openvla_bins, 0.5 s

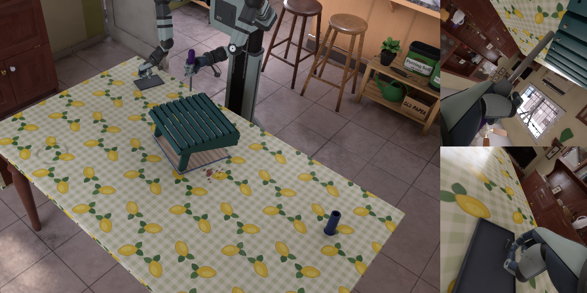R -418 -378 2444, -7 72 69, -100 -4 -5, 0, tips 15 34 89, 17 44 91, 6 38 53, -9 36 48. L -147 -323 1952, -36 69 -63, 93 25 -27, 0, tips 30 -53 87, 17 -30 58, 4 -29 58, -8 -27 53. Base. Camera 1449, 7 -72 -69

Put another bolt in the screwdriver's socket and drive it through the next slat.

126 119 117 117 139 93 0 128 128 128 128 128 128 128 128 128 129 128 127 106 117 139 168 105 147 0 128 128 128 127 127 129 129 128 127 128 128 128 128 128 128
